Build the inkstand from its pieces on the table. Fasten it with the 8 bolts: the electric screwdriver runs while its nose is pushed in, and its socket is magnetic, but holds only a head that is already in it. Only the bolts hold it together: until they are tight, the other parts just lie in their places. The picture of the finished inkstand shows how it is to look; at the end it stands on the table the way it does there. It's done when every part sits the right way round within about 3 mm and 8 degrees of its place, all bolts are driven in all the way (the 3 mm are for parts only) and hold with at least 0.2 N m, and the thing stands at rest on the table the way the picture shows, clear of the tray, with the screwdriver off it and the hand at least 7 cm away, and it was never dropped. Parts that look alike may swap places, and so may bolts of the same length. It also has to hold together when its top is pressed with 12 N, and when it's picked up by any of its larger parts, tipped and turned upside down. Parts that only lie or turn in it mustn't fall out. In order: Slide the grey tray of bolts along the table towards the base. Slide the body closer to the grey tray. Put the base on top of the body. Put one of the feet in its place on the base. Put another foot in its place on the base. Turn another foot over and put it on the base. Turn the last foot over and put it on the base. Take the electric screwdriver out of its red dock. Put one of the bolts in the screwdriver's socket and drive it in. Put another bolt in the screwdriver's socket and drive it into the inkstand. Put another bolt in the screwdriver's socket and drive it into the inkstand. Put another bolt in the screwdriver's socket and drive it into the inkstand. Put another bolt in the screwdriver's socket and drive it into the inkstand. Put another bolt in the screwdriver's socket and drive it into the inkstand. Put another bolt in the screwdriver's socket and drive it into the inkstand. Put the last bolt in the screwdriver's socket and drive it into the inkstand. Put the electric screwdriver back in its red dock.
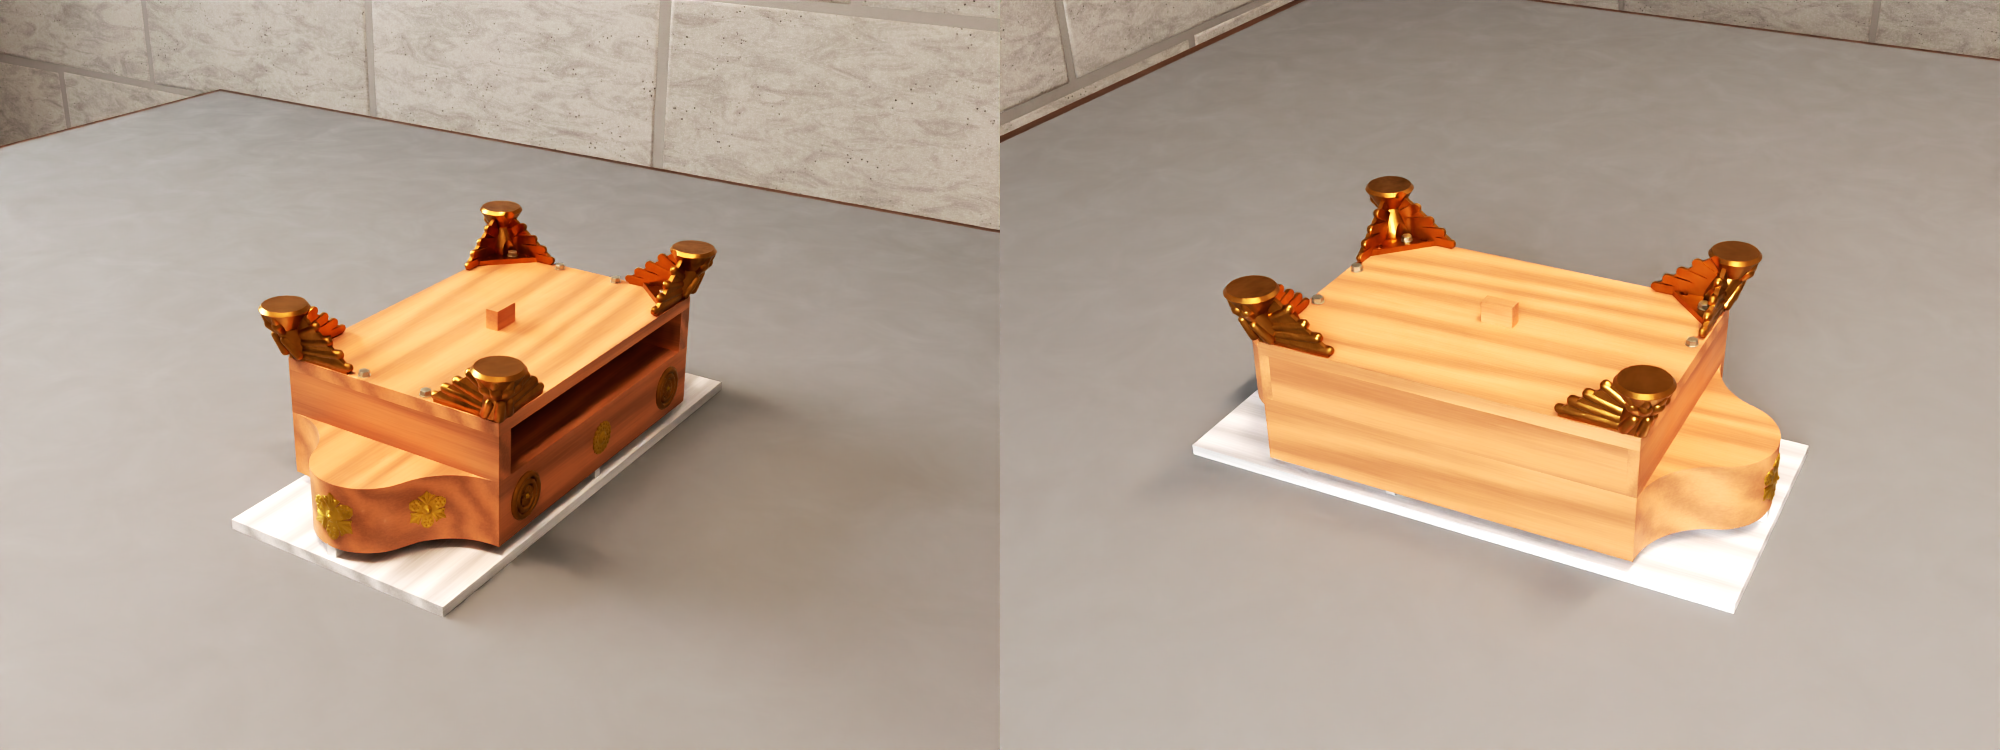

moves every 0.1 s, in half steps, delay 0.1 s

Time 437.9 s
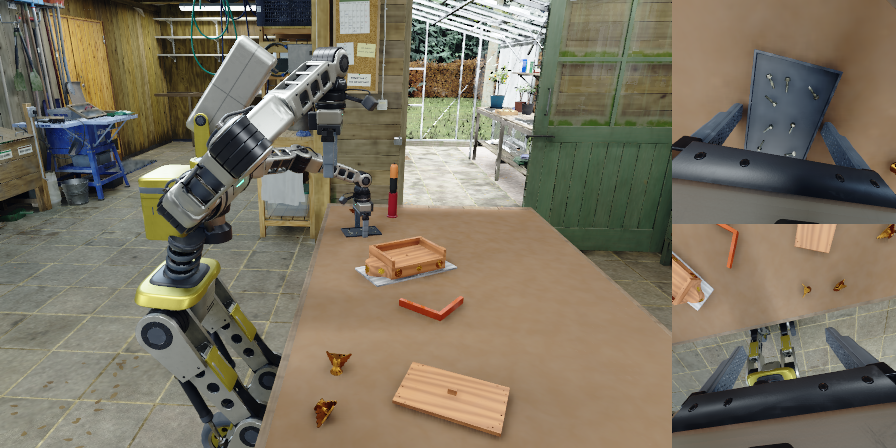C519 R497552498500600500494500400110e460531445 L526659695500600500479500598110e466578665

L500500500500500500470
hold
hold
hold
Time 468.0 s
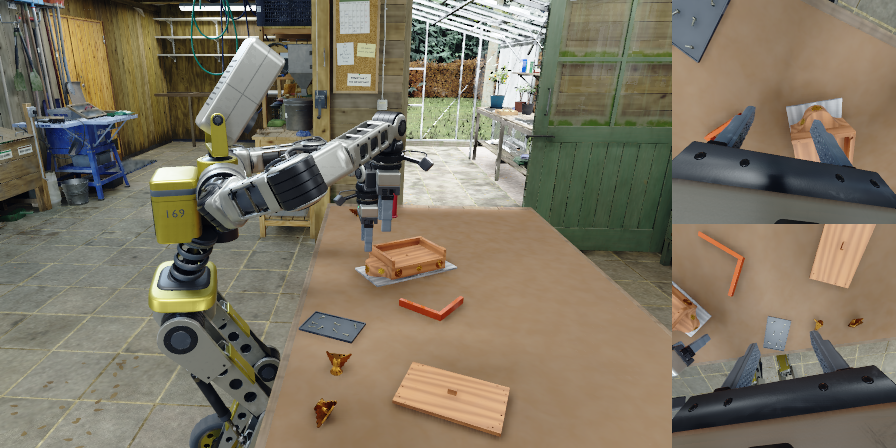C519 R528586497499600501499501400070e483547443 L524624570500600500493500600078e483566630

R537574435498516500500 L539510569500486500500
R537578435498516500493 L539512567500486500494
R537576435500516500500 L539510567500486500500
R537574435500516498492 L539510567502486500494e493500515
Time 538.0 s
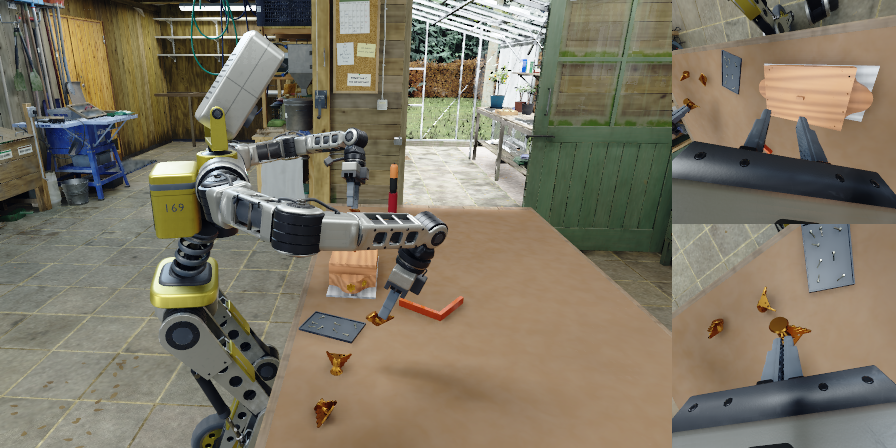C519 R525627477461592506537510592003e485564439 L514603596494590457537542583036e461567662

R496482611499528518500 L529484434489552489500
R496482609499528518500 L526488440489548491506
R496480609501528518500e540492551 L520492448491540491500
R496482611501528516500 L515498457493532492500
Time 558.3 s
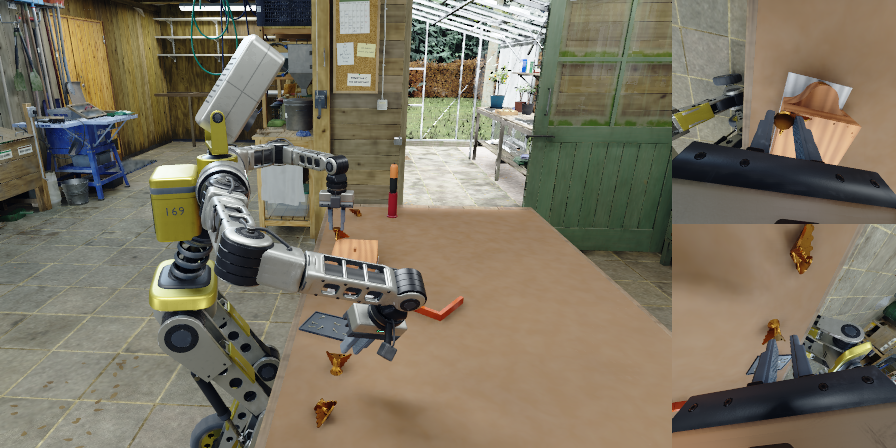C519 R506637453455581537414471458018e462572426 L501630621500600500599500489027e448574671

R482524421526440476500
R483520433523450480500
R486516449517462487500
R491512467511474491500
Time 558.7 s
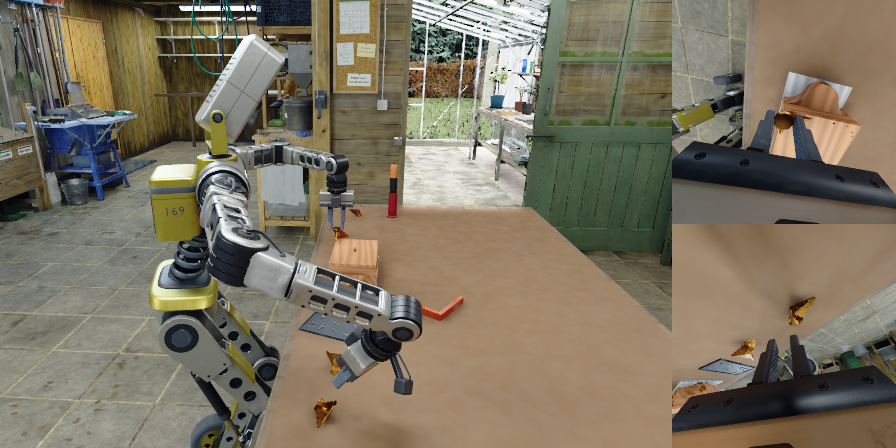C519 R501642435454582534440499420018e460572426 L501630621500600499599500489027e448574671

R497506482506486496500
R499502492502494498500
R500500498
hold
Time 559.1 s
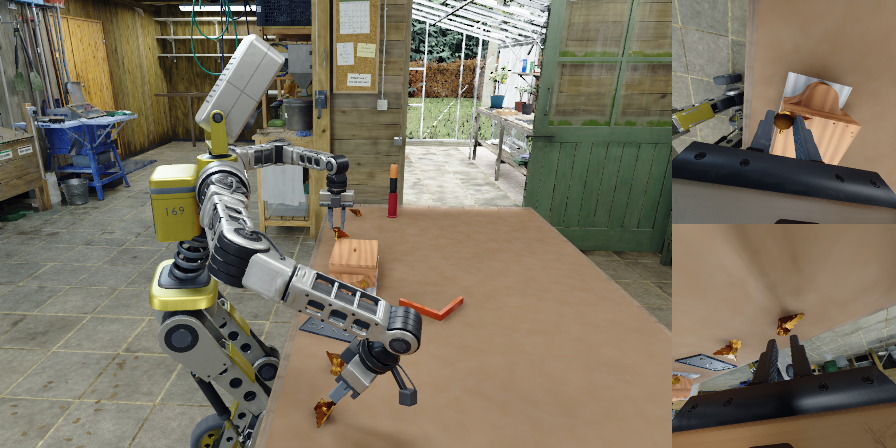C519 R500644431453582533448504415018e460572426 L501630621500600499599500489027e448574671

hold
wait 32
L498498502500502502500
L496496502502504502500
L498498502
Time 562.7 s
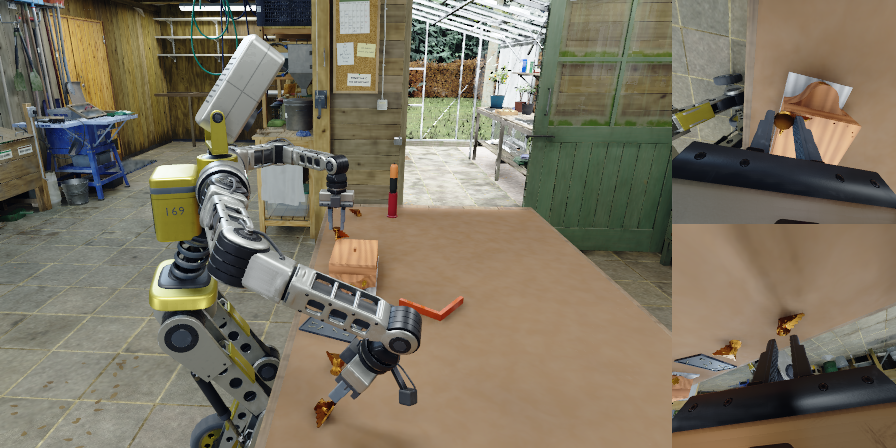C519 R500644431453582533448504415018e460572426 L501630621499600500599501488027e448574671

L500502500
L500504500
L500504500
L500504500
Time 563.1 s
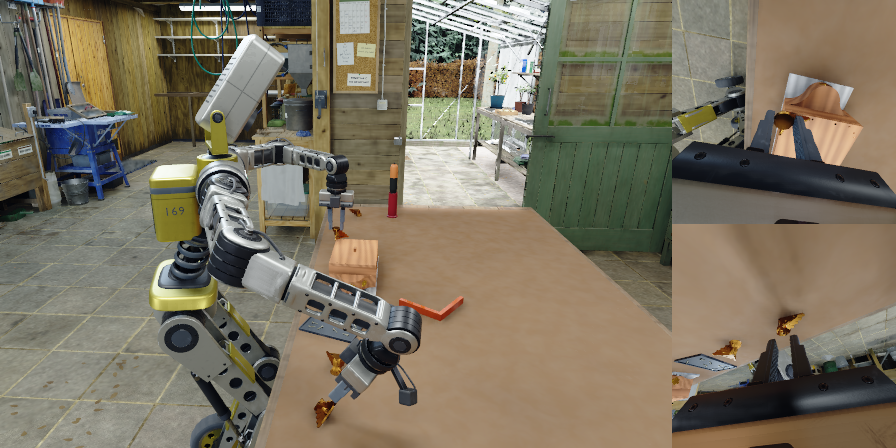C519 R501644431453582533448504415018e460572426 L501630622499600500599501487027e448574671

hold
L500502500
L498502500
hold
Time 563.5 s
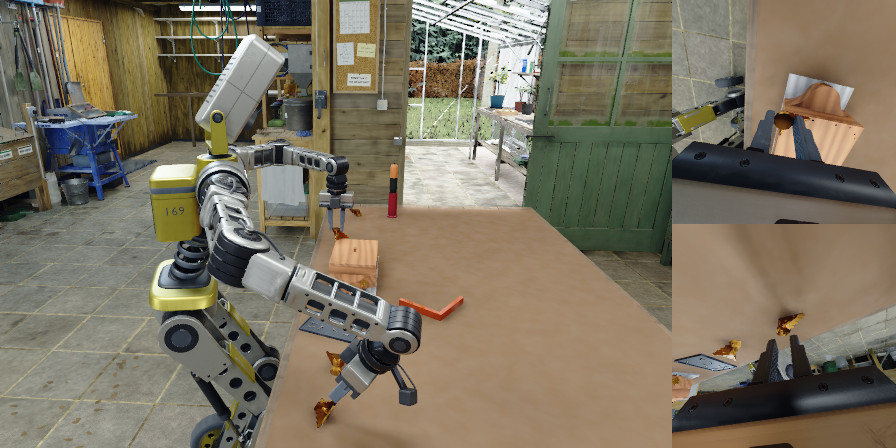C519 R500644431453582533448504415018e460572426 L501631622499600500599501487027e448574671

L500500500
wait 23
L500496500
L500492500
L500492498
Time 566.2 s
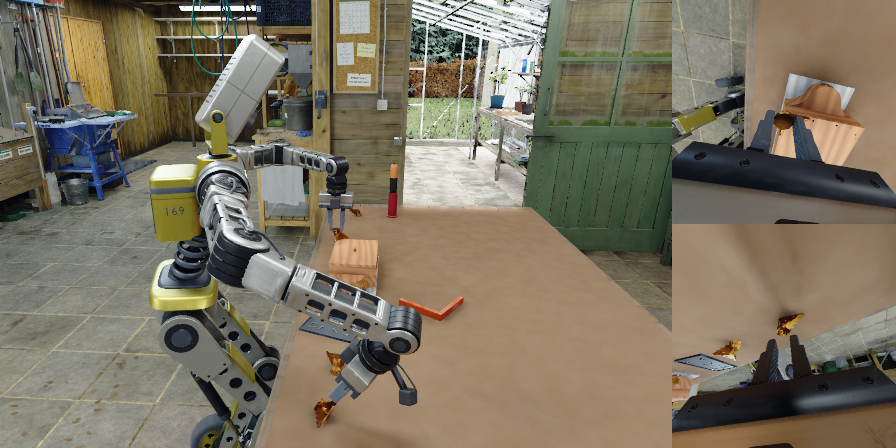C519 R501644431453582533448504415018e460572426 L501631622499600500599501487027e448574671

hold
L500498500
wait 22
L502502498
L502506498
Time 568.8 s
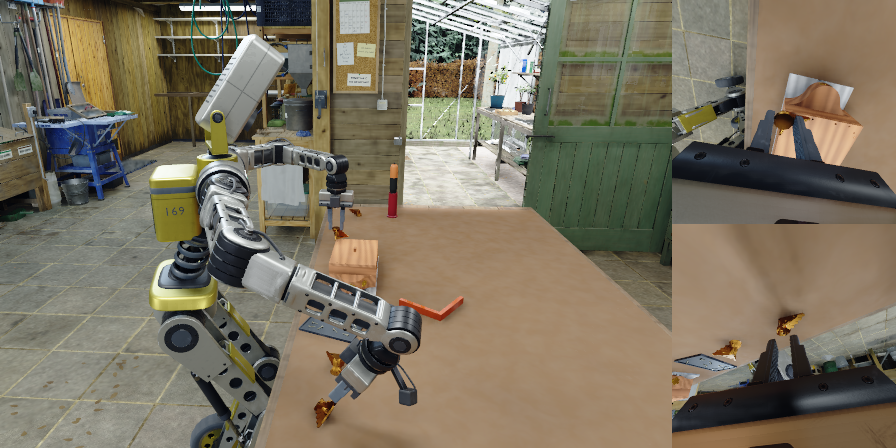C519 R501644431453582533448504415018e460572426 L501630622499600500599501487027e448574671

L502508498
hold
L500502500
L500502502
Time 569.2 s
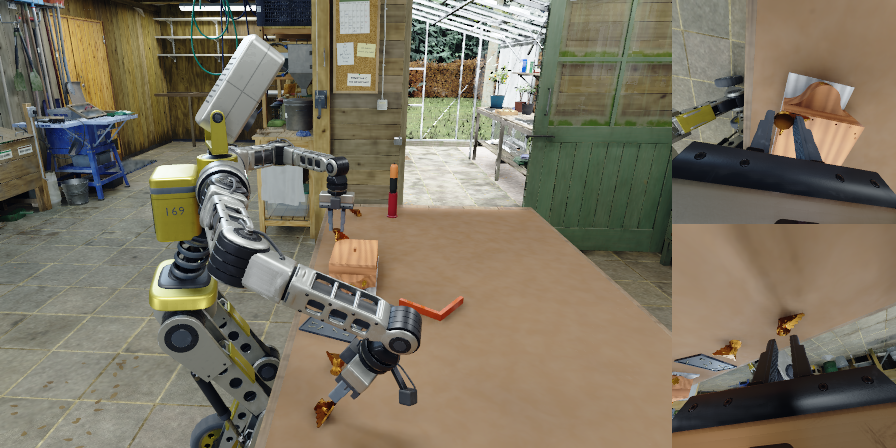C519 R501644431453582533448504415018e460572426 L501631621499600500599501487027e449574670

L500504502
hold
L498502500
hold
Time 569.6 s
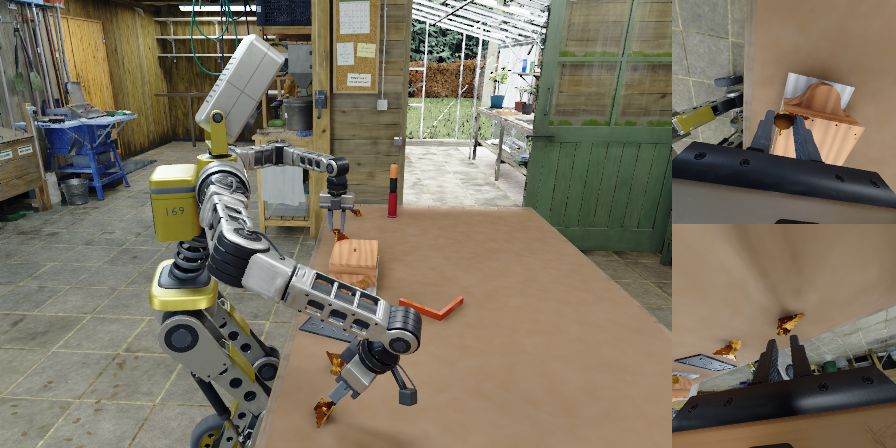C519 R500644431453582533448504415018e460572426 L501632621499600500599501487027e449575670

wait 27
L500502500
L500502500500500502515
hold
hold
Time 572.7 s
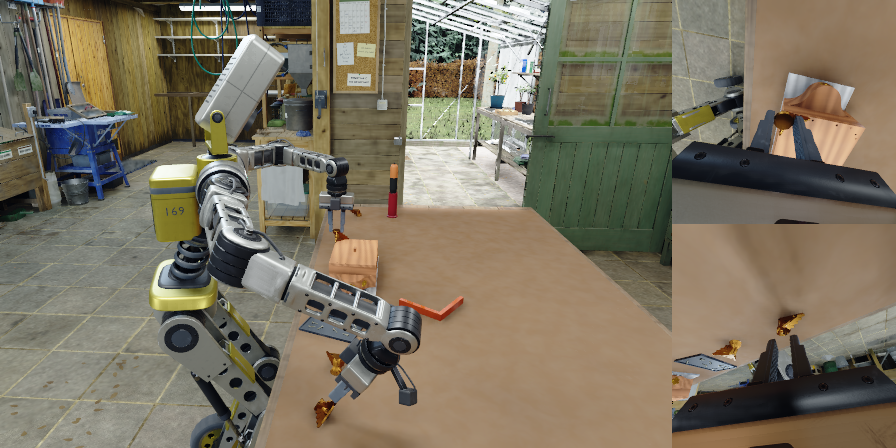C519 R500644431453582533448504415018e460572426 L501632621499600500599501487042e449575670

hold
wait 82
R498502502
R490512507
R485524511502500498500
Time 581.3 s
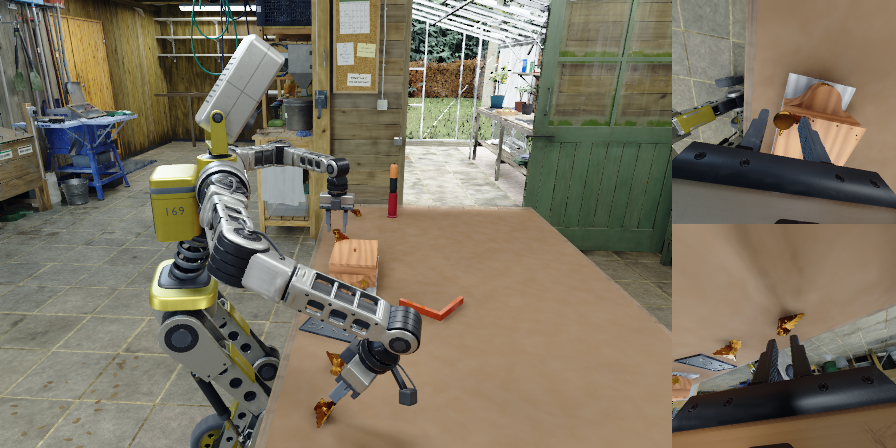C519 R500644431453582533448504415018e460572426 L501632621499600500599501487042e449575670

R481530513
R481532513
R485526511
R486520507
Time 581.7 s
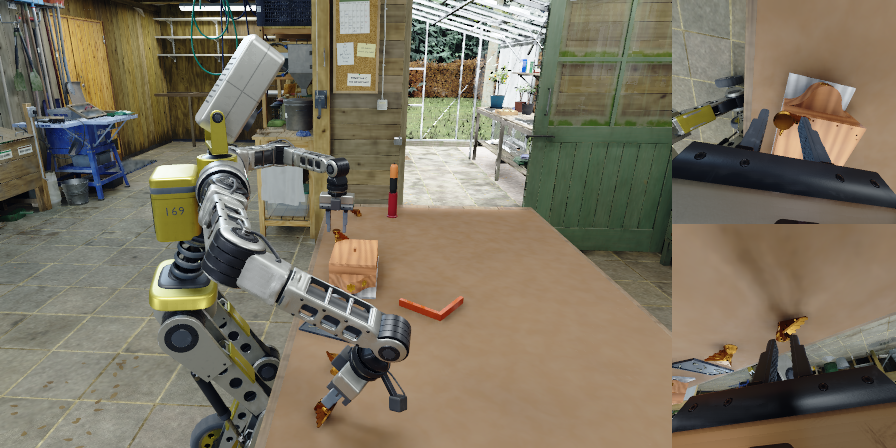C519 R497650434454582533448505415018e458572425 L501632621499600500599501487042e449575670

R492510505
hold
hold
R500500500500500498482
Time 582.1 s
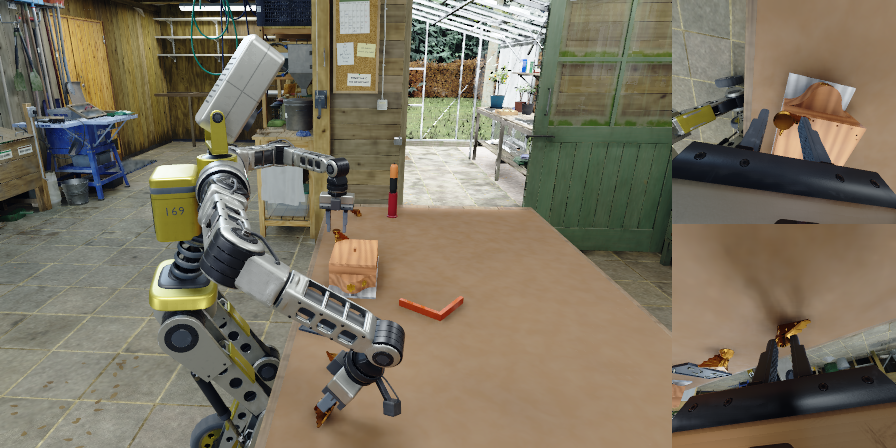C519 R495652435454582533448505415018e458572425 L501632621499600500599501487042e449575670

hold
hold
hold
hold
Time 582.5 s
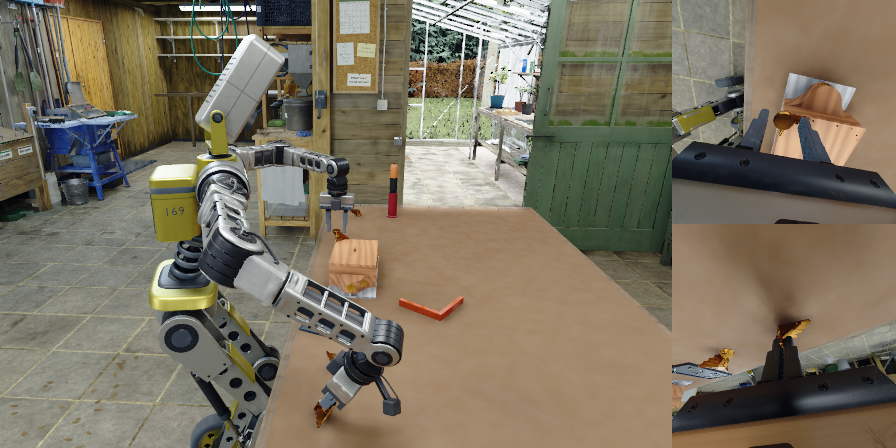C519 R495652435455583533448506415003e458572425 L501632621499600500599501487042e449575670

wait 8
R500498500
R500484500 L500490500
R500468500 L500480500
R502450504500502500500 L502466498498500498500
R503440514500504502500 L503458492496500498500
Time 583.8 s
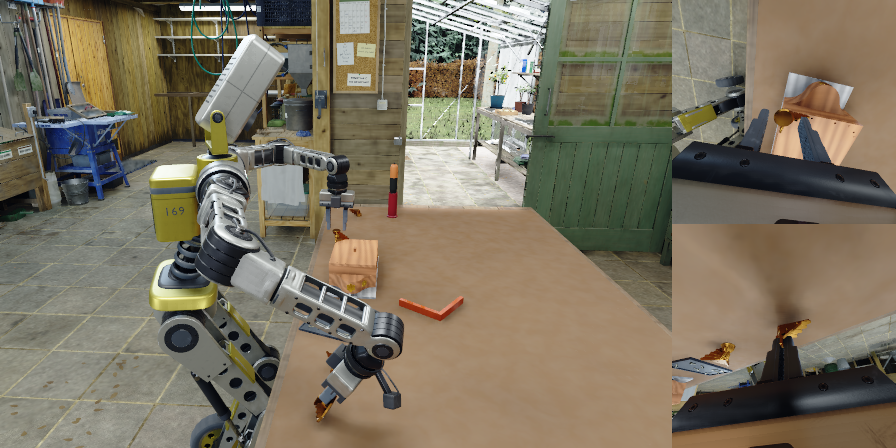C519 R495648435455583533448506415003e456571425 L501629621499600500599501487042e449574670

R505438540498512502500 L504458476486502499500
R507444564498518502500 L507466455476504498500
R508450584498522502500 L509474435464506497500
R511456593498524504500 L510480421456506497500
